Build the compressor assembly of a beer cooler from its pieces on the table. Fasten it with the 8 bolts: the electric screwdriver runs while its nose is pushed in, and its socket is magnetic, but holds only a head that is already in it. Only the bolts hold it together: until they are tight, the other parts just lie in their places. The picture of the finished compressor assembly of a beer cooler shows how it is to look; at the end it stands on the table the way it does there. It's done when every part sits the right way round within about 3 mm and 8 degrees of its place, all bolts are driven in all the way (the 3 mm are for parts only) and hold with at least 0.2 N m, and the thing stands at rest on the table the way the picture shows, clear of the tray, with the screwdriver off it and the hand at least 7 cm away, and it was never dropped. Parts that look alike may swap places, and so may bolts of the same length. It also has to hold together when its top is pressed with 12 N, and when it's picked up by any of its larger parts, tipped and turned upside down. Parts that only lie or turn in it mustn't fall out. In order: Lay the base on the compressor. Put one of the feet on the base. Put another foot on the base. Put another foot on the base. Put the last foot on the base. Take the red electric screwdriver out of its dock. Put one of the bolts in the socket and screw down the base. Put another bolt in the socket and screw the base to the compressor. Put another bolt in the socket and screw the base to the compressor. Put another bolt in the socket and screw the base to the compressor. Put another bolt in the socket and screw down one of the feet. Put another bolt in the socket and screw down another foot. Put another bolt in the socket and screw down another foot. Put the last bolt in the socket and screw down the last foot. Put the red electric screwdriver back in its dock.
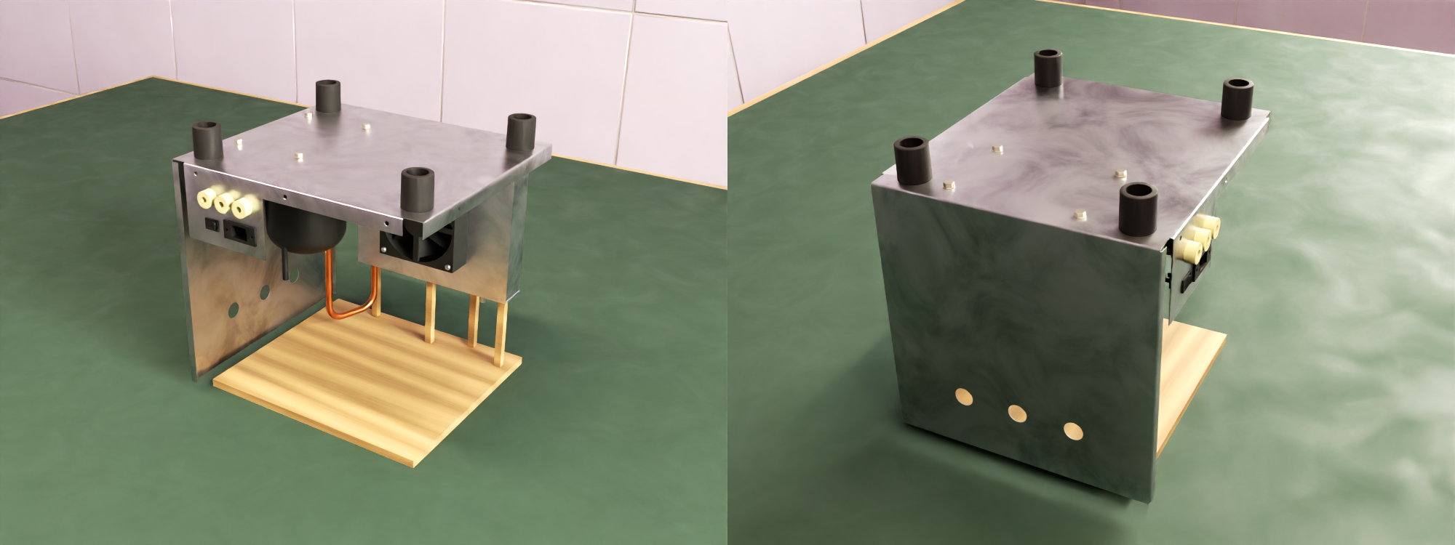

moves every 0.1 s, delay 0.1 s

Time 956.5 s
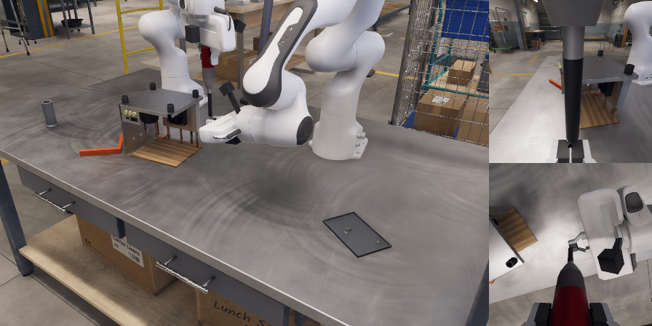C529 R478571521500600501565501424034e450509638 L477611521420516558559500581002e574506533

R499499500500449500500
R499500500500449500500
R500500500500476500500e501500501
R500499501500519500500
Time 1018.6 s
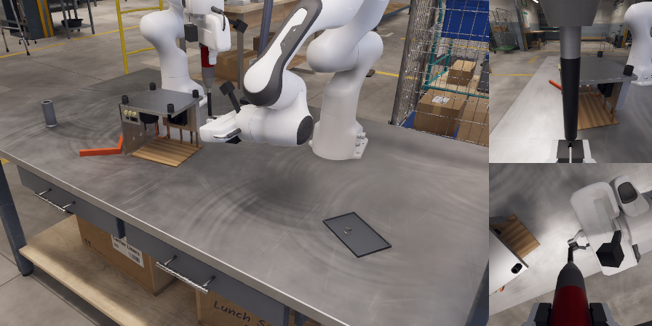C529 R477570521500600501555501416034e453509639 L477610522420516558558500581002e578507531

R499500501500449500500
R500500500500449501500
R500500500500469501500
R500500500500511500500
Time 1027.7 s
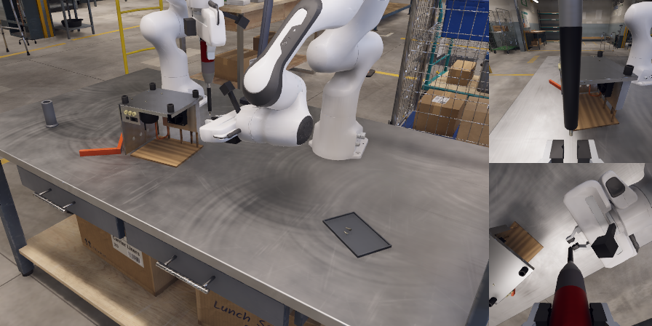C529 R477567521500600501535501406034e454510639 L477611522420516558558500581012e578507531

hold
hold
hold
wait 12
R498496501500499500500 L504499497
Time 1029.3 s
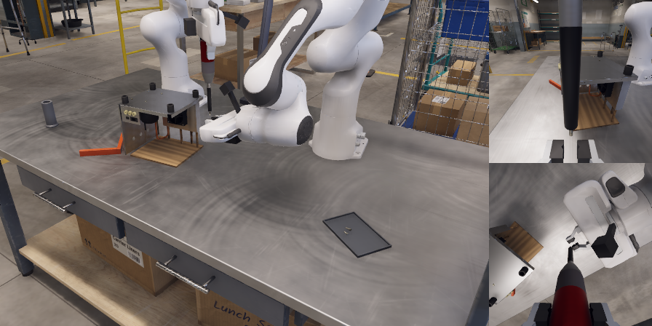C529 R477567521500600501535501406034e454510639 L477611522420516558558500581012e578507531

R495489503 L512499491499500500500
R486486508500497500500 L517500487495501501500
R471492516500493500500 L516503488489502503500
R460499523500490500500 L513505490485503505500e503498504
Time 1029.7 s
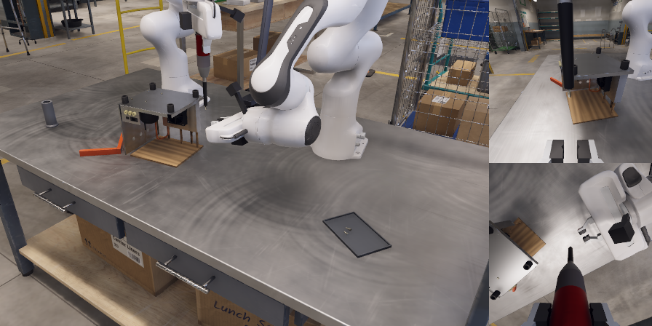C529 R473563524500600501538501408034e452508641 L482611518420518558559505580012e579506533

R456500527500490500500 L512505492483504505500
R457499528500490500500 L512505492482504505500
R457499528500490500500 L512506492482505504500
R457498527501489500500 L513507491483505504500
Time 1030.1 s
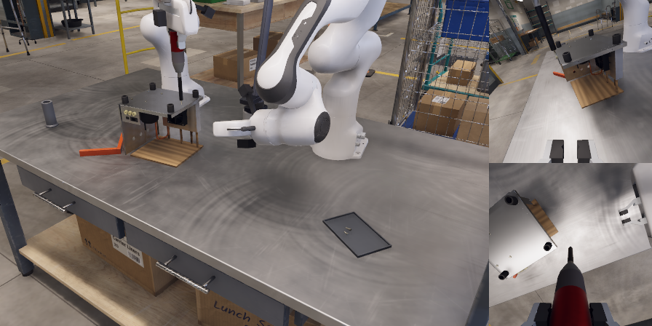C529 R454564536500600500553500415034e439500652 L487613514422526556562530572012e579504535

R456498527501489500500 L512506491483505504500
R455498527501490500500 L512506491483505504500
R455498527500490500500e464498528 L512505490483506504500
R456498526500490500500 L512506490483507504500
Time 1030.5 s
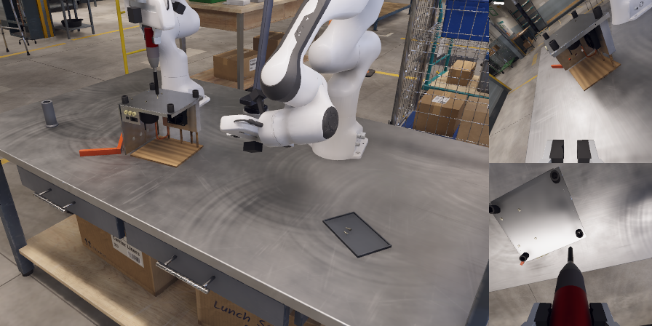C529 R436563548500600500566500425034e425496664 L493616510424535555565551556012e578503538

R456498526500490500500 L512506490483507503500e502499503
R458498526501490500500 L512506491484507503500
R458499525500490500500e474506526 L512506491484507504500
R465502520500492501500 L512506491484507504500
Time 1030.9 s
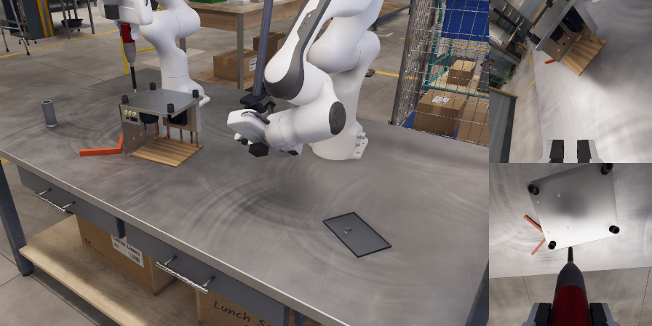C529 R417563559500600500577500436034e411497677 L498618506428544553566567534012e579502539

R477506513500495501500 L512506491484508503500
R490508506 L512506491484509503500
R496505502 L513506491484509503500
R499500500500500500500 L514506491484509503500
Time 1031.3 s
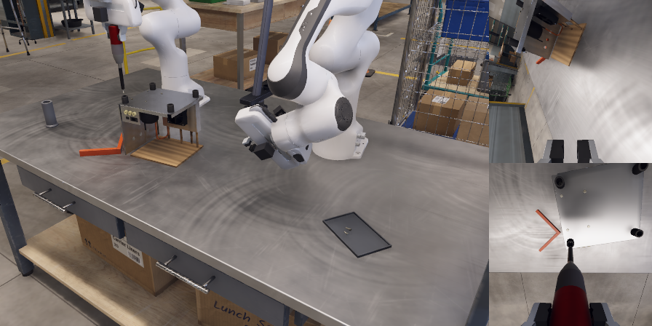C529 R409566564500600500581500442034e405499683 L503621502431552550564577508012e579502540

L513506492485509503500
L512506492485510503500
L512507491485510502500
L512506491485510502500
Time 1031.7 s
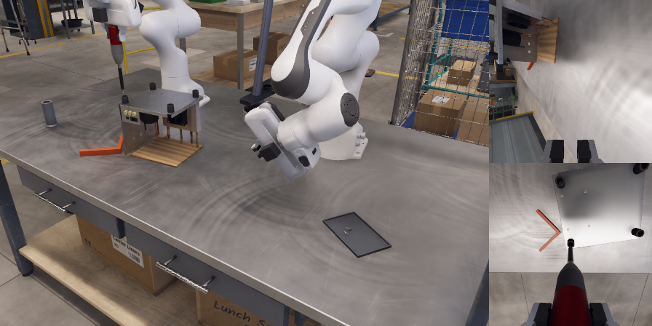C529 R408566564500600500581500442034e405499683 L509624498436560547559578480012e578502541

L513505492485511502500
L513505491486511502500
L513506490486512502500
L512506490486512502500
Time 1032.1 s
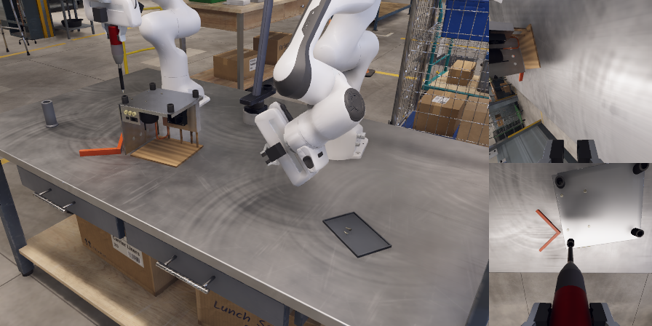C529 R409566564500600500581500442034e405499683 L514626494441568543550573454012e578501542

L512505491486512502500
L512505491487512502500
L513505491487513501500
L513506491487513501500
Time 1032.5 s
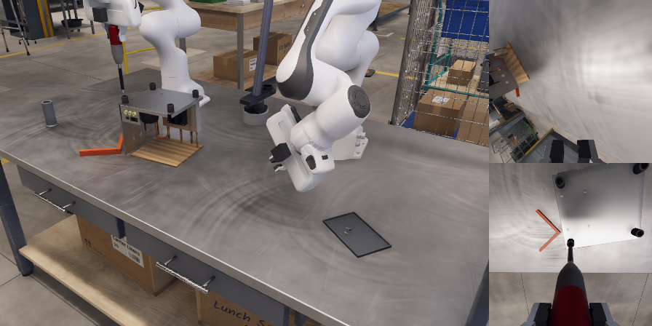C529 R408566564500600500581500442034e405499683 L520628490446574540536563431012e579501542

L512506492487513501500e505501498
L512506492488513501500
L512505491488514501500
L513505491488514500500
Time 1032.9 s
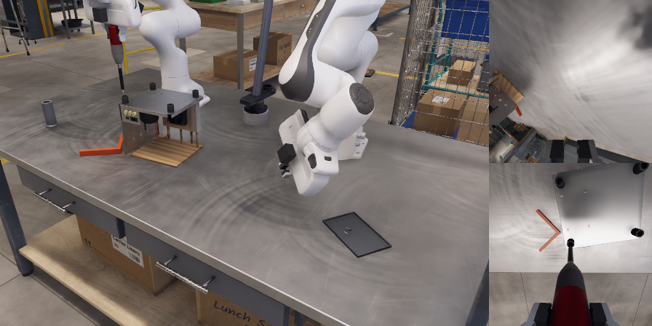C529 R408566564500600500581500442034e405499683 L525631486452580535519549415012e581502541

L513506491488514500500
L512506491488514500500
L512506491489514500500
L512506491489515500500
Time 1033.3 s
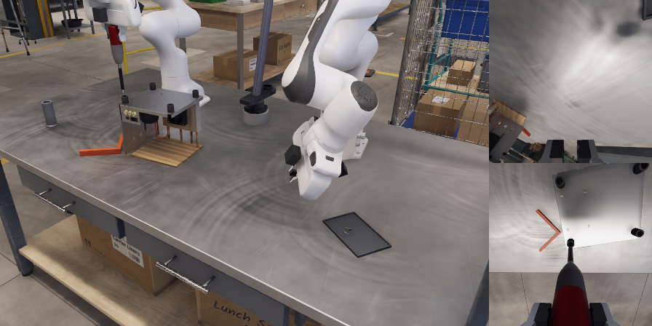C529 R408566564500600500581500442034e405499683 L530633481458586530499532405012e583502540

L512506491490515500500
L513506491490515499500
L513506491490516499500
L513506491490516499500
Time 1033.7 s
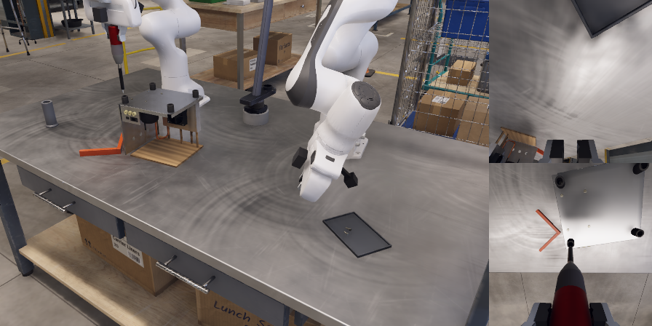C529 R408566564500600500581500442034e405499683 L536636477465590525476518405012e585504538

L514506491490515498500
L514505491491515498500
L514505491491516498500
L513505491492516498500
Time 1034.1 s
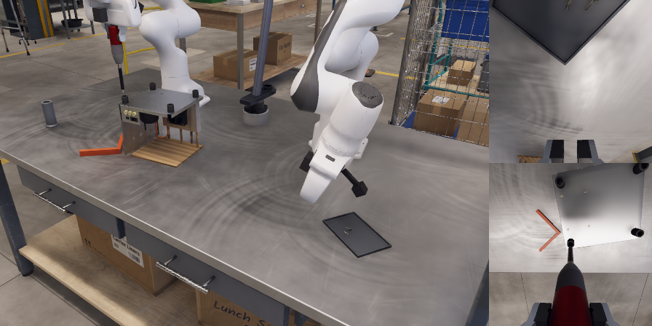C529 R409566564500600500581500442034e405499683 L542638473472594520454505412012e586504537

L512506491492516498500
L512506491492517498500
L512506491492517497500
L513505490493516497500
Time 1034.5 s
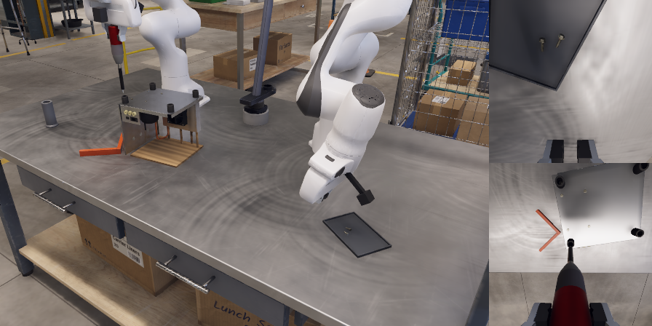C529 R408566564500600500581500442034e405499683 L547641469479597515432497427012e588506535

L513506490493516497500
L513506490493517497500
L512505491494517496500
L513504491494517496500
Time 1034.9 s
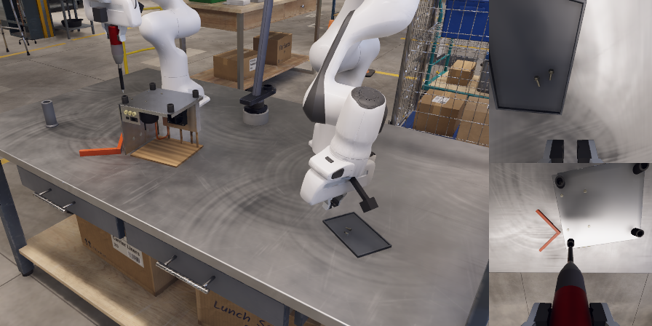C529 R408566564500600500581500442034e405499683 L552643465487599509416494447012e590507532

L512504491494517496500
L513505492495517496500
L513505492495517496500
L513507491496516496500
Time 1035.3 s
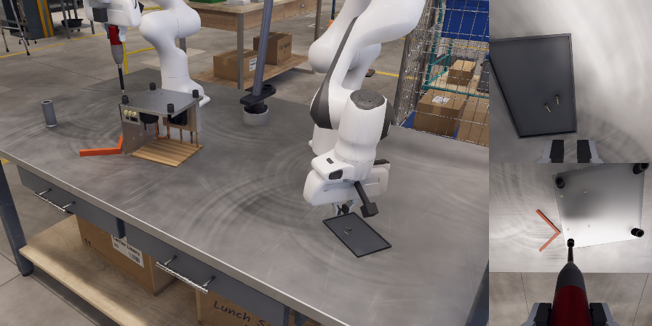C529 R409566564500600500581500442034e405499683 L558645461494600503404496471012e590509530

L512510492496514496500
L509513494497511496500
L504517497
L501515499
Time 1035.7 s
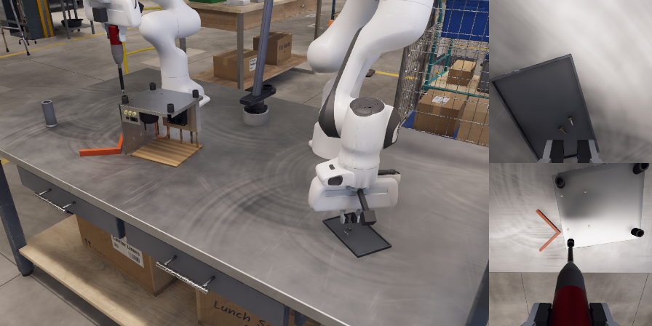C529 R408566564500600500581500442034e405499683 L562650458500600499400500491012e591511527

L501508501500500500500
L500501500
hold
hold
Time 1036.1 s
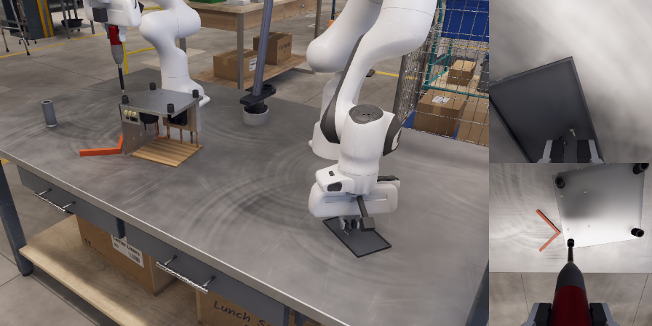C529 R408566564500600500581500442034e405499683 L562653458500600499400500491012e592514523

hold
hold
hold
hold
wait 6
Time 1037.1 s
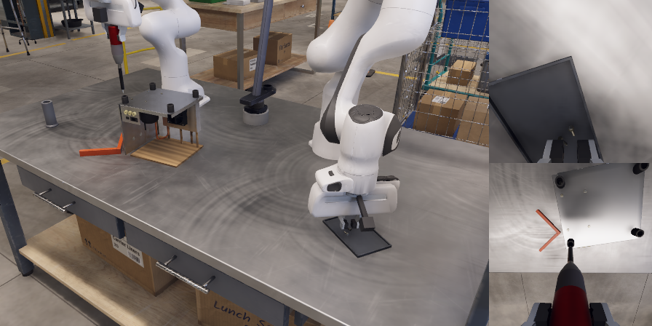C529 R408566564500600500581500442034e405499683 L562653458500600499400500491012e592514523

hold
hold
hold
hold
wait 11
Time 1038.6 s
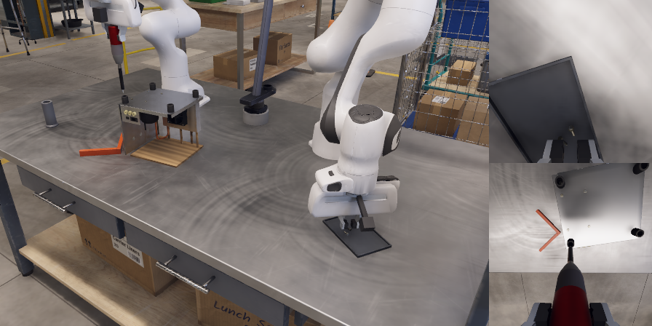C529 R408566564500600500581500442034e405499683 L562653458500600499400500491012e592514523

hold
hold
hold
hold
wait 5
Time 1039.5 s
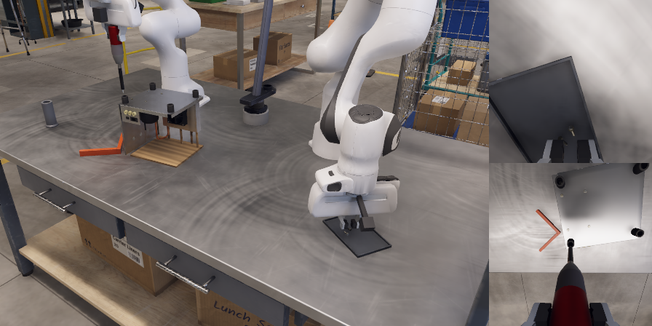C529 R408566564500600500581500442034e405499683 L562653458500600499400500491012e592514523

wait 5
L500501500
R501503501 L500507501500499500500
R501508501 L500513501500497500500
R501510501 L501513501
R501509500 L501509500
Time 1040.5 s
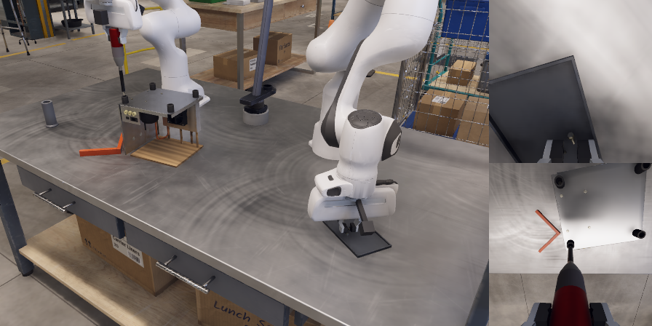C529 R409568565500600500581500442034e405499683 L562657458500600499401500488012e592516521

R501508500e497501498 L501505500
R500508500 L500504500
R500506501 L500502500500499500500
R500504501 L500502500
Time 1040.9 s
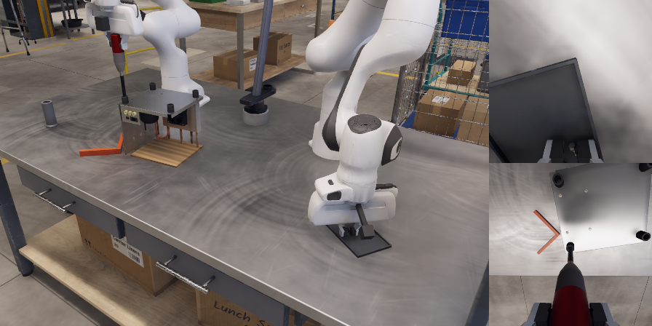C529 R409572565500600500581500442034e405499683 L562659458500600499401500488012e592517519

L500501500
R500500500
L500501500
hold
hold
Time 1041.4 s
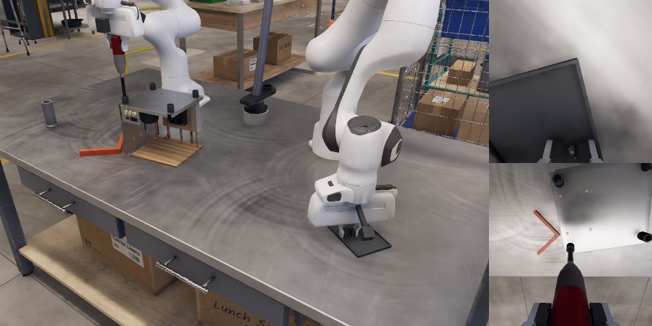C529 R409573565500600500581500442034e405499683 L562659458500600499401500487012e592518519

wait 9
R500500500 L500500500
R500501500
R500502501
hold
R500501500
R500502500
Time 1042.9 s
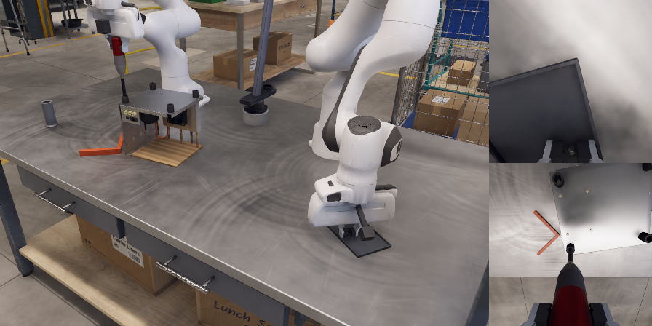C529 R409574565500600500581500442034e405499683 L562659458500600499401500487012e592518519

hold
R500501500
hold
hold
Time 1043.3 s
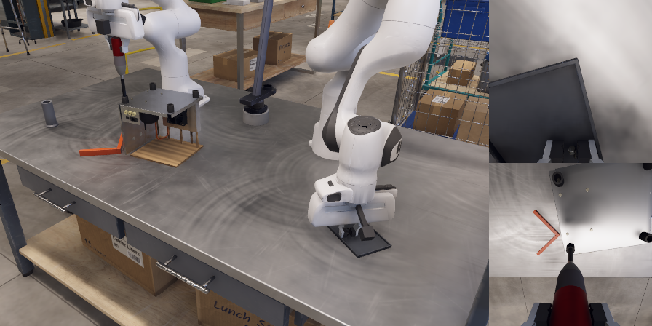C529 R409574565500600500581500442034e405499683 L562659458500600499401500487012e592518519

hold
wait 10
R500504501 L499499500
R500506501
hold
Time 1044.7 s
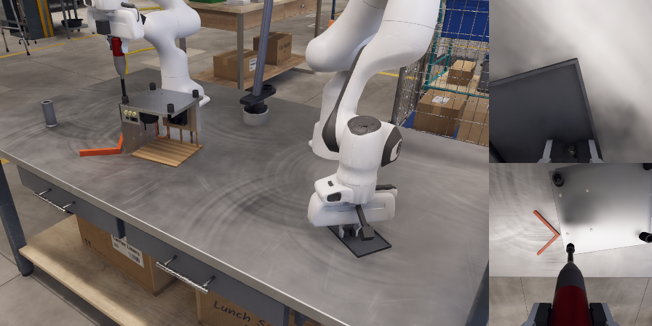C529 R409575565499600500581500442034e405499683 L562659458500600499401500487012e591518519

hold
R500503500
hold
R500504500
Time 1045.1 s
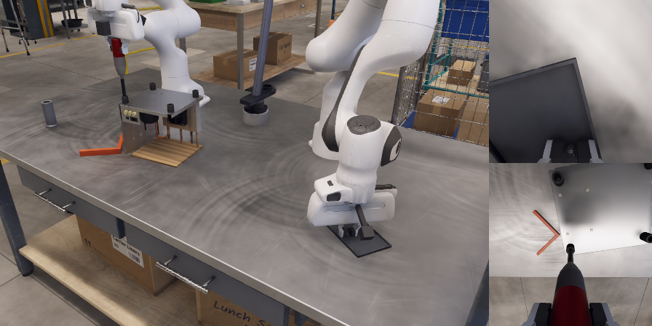C529 R409575565499600500581500442034e405499682 L562659458500600499401500487012e591518519

hold
hold
hold
hold
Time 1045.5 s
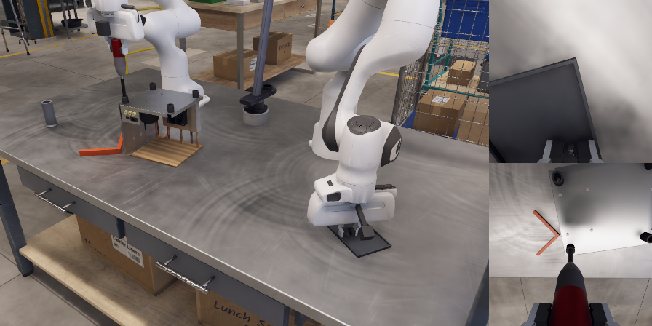C529 R409575565500600500581500442034e405499682 L562659458500600499401500487012e591518519

hold
hold
hold
hold
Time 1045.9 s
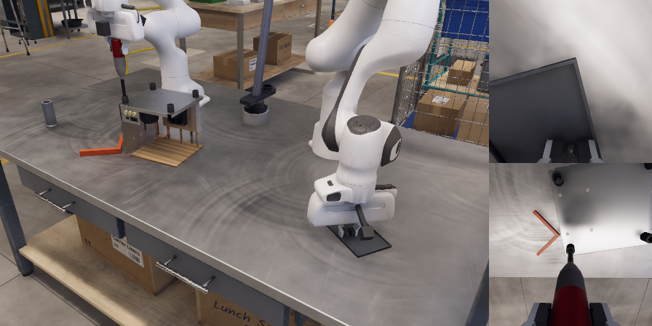C529 R409575565500600500581500442034e405499682 L562659458500600499401500487012e591518519

R500504501
hold
hold
hold
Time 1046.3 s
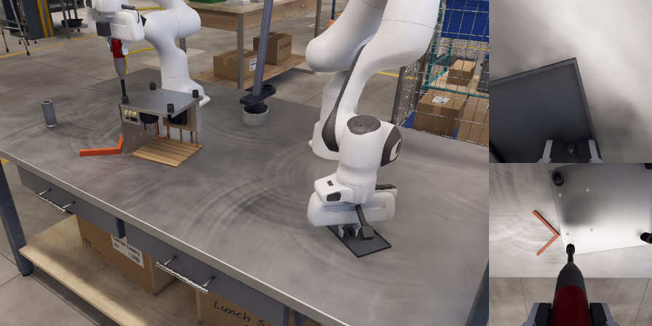C529 R409576565500600500581500442034e405499682 L562659458500600499401500487012e591518519

hold
hold
R500504500
hold
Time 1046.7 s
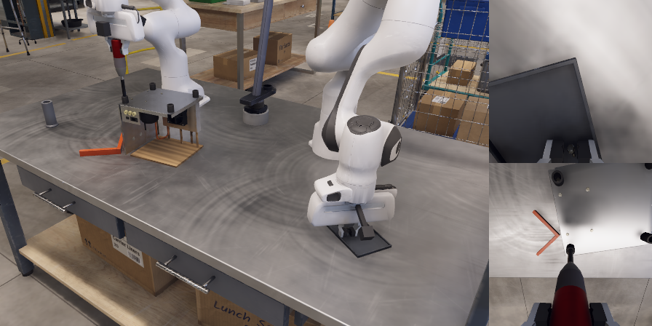C529 R409576565500600500581500442034e405499682 L562659458500600499401500487012e591518519

hold
hold
hold
hold
